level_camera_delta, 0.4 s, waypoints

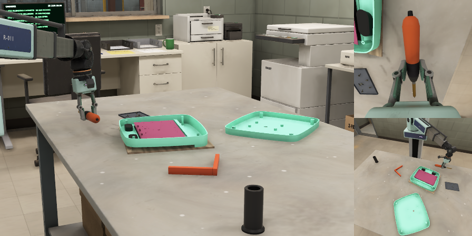R -317 409 1768, 10 99 -3, -89 7 -45, 30. Base. Camera 473, 0 23 97, 100 1 0

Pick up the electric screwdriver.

R550459508478475455471 B500500500
